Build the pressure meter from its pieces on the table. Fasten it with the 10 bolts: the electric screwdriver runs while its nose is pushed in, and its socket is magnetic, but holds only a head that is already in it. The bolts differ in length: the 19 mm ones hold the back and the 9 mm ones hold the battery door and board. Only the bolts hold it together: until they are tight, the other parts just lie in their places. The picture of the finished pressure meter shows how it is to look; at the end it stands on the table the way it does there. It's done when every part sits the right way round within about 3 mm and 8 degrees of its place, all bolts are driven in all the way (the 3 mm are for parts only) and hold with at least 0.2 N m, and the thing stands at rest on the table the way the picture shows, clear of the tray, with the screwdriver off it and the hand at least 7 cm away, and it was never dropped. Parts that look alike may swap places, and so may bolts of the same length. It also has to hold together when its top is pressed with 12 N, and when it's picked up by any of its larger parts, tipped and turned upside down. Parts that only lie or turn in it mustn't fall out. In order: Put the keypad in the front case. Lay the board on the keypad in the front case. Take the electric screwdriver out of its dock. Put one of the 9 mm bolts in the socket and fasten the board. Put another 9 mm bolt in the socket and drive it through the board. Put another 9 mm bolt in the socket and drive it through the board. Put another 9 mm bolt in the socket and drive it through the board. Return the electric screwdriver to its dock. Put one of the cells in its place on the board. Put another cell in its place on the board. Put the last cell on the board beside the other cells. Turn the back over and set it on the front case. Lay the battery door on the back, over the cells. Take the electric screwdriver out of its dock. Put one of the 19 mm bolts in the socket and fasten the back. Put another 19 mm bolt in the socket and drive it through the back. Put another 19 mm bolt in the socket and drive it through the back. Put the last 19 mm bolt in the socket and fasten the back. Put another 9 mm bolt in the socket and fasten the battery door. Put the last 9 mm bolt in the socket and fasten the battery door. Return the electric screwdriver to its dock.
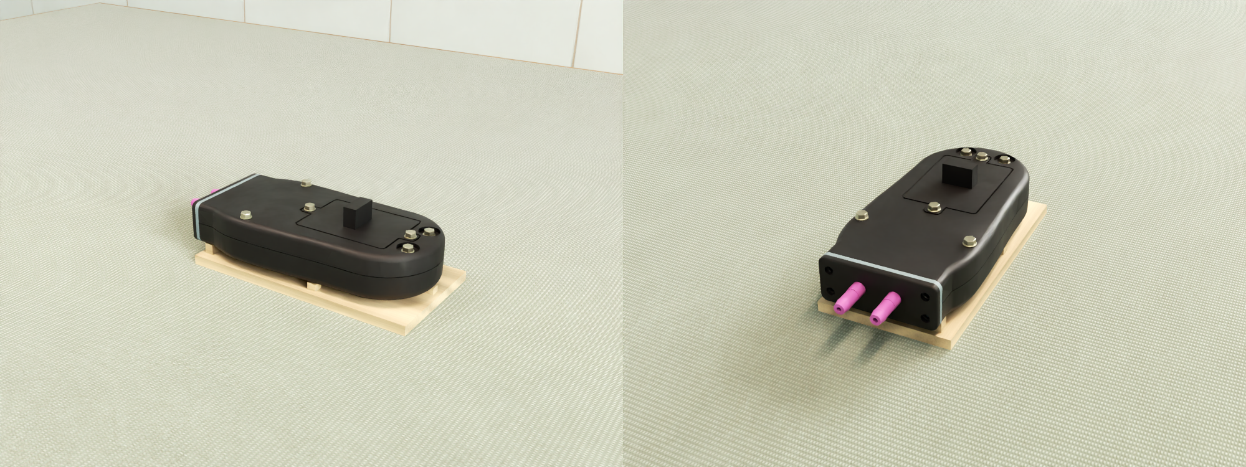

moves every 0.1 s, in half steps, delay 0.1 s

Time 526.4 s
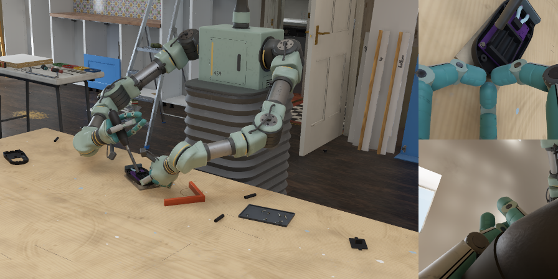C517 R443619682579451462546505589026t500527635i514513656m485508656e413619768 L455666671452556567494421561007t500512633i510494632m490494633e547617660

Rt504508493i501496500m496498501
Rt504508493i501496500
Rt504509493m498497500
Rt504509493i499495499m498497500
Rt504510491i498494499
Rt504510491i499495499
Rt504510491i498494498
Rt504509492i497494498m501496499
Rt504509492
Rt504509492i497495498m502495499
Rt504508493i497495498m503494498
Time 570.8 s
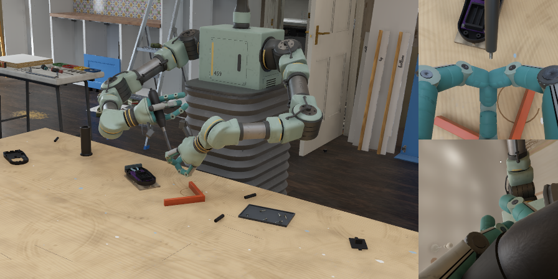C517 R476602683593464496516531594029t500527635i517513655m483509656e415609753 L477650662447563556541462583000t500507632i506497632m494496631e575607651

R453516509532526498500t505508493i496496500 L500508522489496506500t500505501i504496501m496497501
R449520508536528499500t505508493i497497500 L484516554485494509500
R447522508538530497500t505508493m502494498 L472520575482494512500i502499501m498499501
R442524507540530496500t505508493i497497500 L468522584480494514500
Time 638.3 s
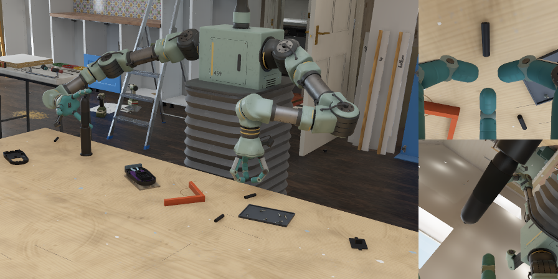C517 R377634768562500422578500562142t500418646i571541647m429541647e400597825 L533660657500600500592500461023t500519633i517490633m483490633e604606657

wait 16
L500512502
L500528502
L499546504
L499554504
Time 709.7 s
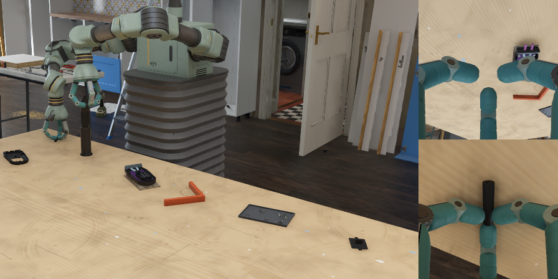C517 R344675804500600500413500549008t500487632i511507632m490506632e334592869 L396618722511597479558511581021t500519633i516490633m483491633e455543713

Ri497497498m502499499
hold
hold
hold
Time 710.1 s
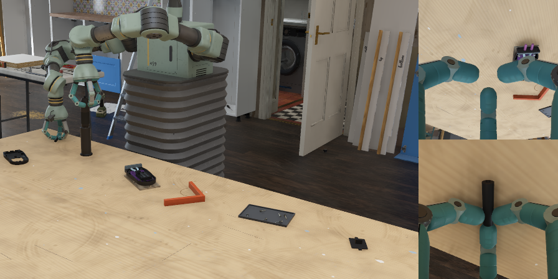C517 R344675804500600500413500549009t500487632i511506632m490506632e334592869 L396618722511597479558511581021t500519633i516490633m483491633e455543713

Ri498497498
hold
hold
hold
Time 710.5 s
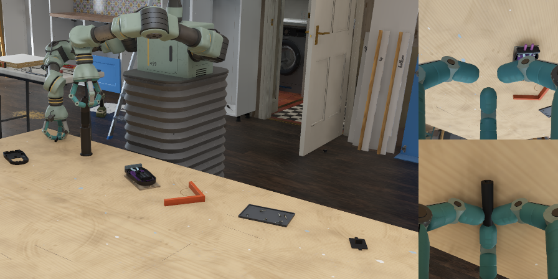C517 R344675804500600500413500549009t500487632i511506632m490506632e334592869 L396618722511597479558511581021t500519633i516490633m483491633e455543713

Rm501499499
R502494502
R502480502
R502460502
R502434500
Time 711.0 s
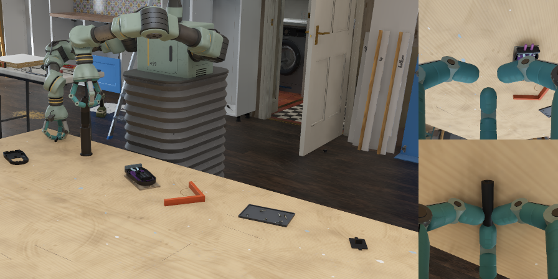C517 R344674804500600500413500549009t500487632i511506632m490506632e333591870 L396619722511597479558511581021t500519633i516490633m483491633e455543713

R502412500i498497498
R504392499
R502378500
R504370501
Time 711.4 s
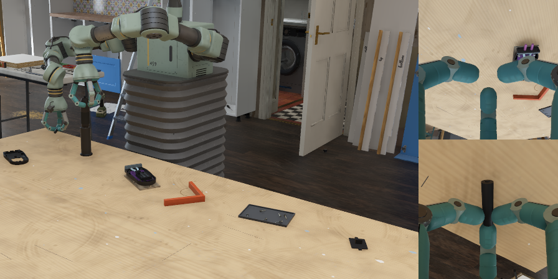C517 R344661804500600500413500549009t500487632i511506632m490506632e333585872 L396618722511597479558511581021t500519633i516490633m483491633e455543713

R502368502m501500500
R501368504
R500370502
R500370500
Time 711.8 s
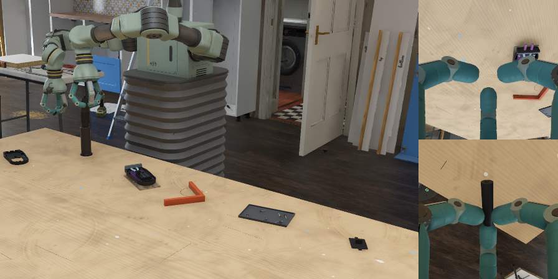C517 R344641804500600499413500549009t500487632i511506632m490506632e332578874 L396618722511597479558511581021t500519633i516490633m483491633e455543713

R504370499t500503498
R504370497
R506372497
R506382499
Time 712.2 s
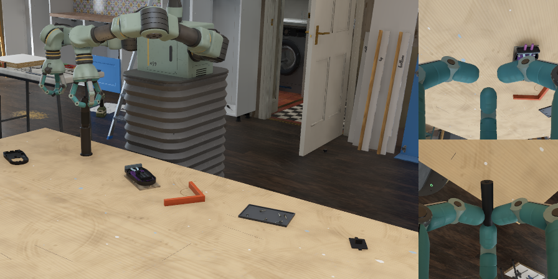C517 R344620804500600500413500549009t500487632i511506632m490506632e332572872 L396618722511597479558511581021t500519633i516490633m483491633e455543713

R506398499
R504420501m501499500
R504440501
R504462501
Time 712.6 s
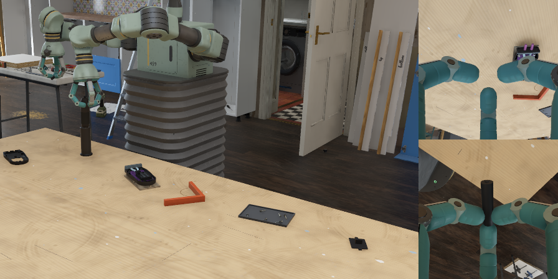C517 R344607804500600500413500549009t500487632i511506632m490506632e331567870 L396618722511597479558511581021t500519633i516490633m483491633e455543713

Rm501499499
hold
hold
hold
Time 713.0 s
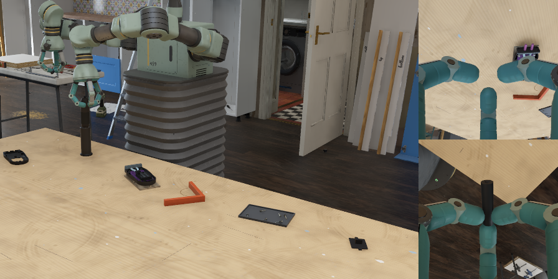C517 R344604804500600500413500549009t500487632i511506632m490506632e331566869 L396618722511597479558511581021t500519633i516490633m483491633e455543713

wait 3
B500506500
Rm500499500 B500516500
B500530500
B500542500
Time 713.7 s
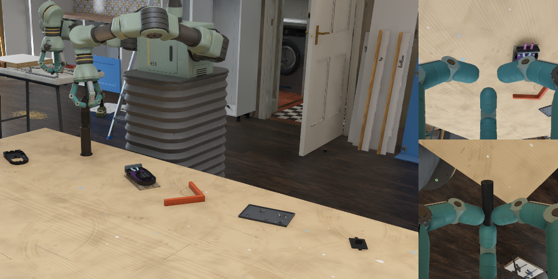C517 R346604802501600500413501549009t500487632i511506632m490505632e336565865 L398619720512597479558511581021t500519633i516490633m483491633e460543709

B500553499
B500561499
B500567499
Rm501500499 B500570500
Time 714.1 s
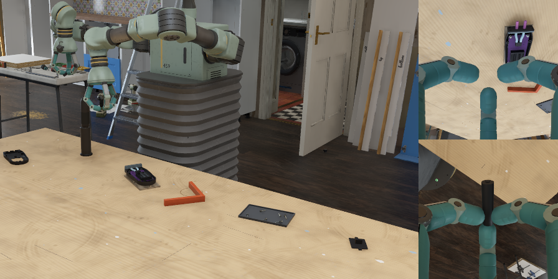C517 R365603788500600500413500549009t500487632i511506632m489505633e354565852 L417618706511597479558511581021t500519633i516490633m483491633e478543695

B500569500
B500566500
B500561499
B500553499
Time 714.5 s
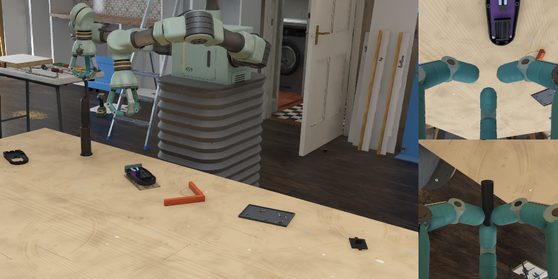C517 R387603772500600500413500549009t500487632i511506632m490506632e376566837 L439618690511597479558511581021t500519633i516490633m483491633e499543680

B500543500
B500530500
B500517500
hold
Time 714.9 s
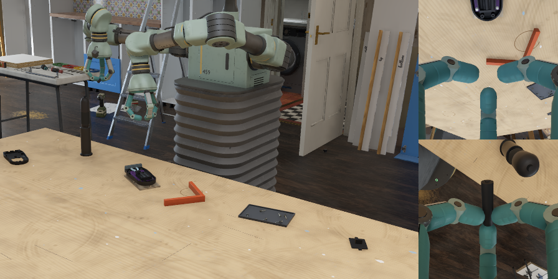C517 R401603762499600500413499550009t500487632i511506632m490506632e387566829 L452619680511597479558511581021t500519633i516490633m483491633e510543672

hold
Ri497497498
hold
hold
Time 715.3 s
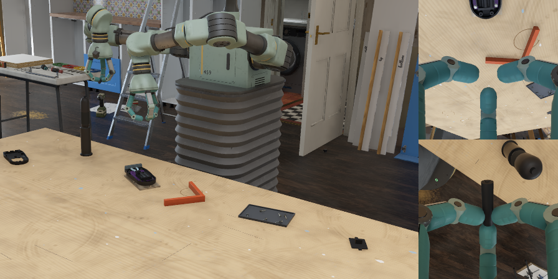C517 R399604764500600500413500550009t500487632i511506632m490506632e387566829 L451619682512597479558511581021t500519633i516490633m483491633e510543672

hold
Rm500499500
hold
hold
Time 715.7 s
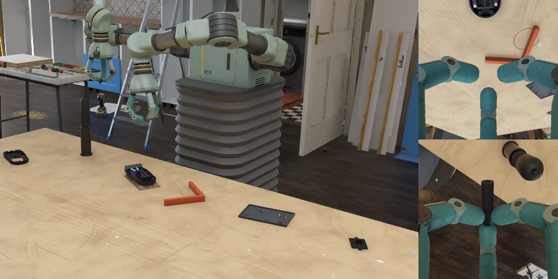C517 R400604763500600500413500549009t500487632i511506632m489505632e387566829 L451618681511597479558511581021t500519633i516490633m483491633e510543672

Rm501500500
hold
hold
hold
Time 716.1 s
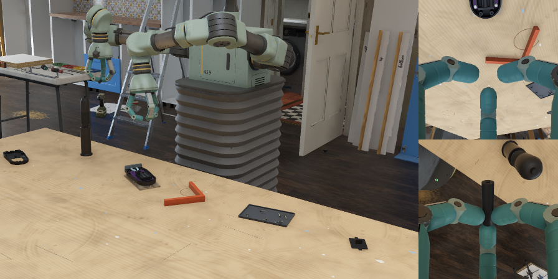C517 R400604763500600500413500550009t500487632i511506632m489506633e387566829 L451618681511597479558511581021t500519633i516490633m483491633e510543672

hold
hold
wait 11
Rm501499499
hold
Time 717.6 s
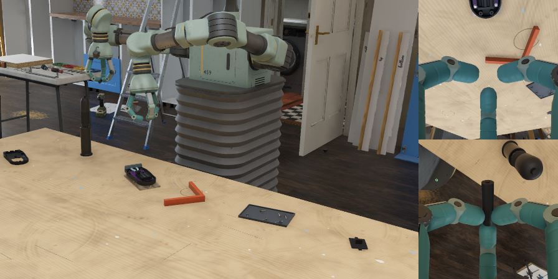C517 R400604763500600500413500550009t500487632i511506632m489506633e387566829 L451618681511597479558511581021t500519633i516490633m483491633e510543672

hold
hold
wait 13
B500508500
B500521500
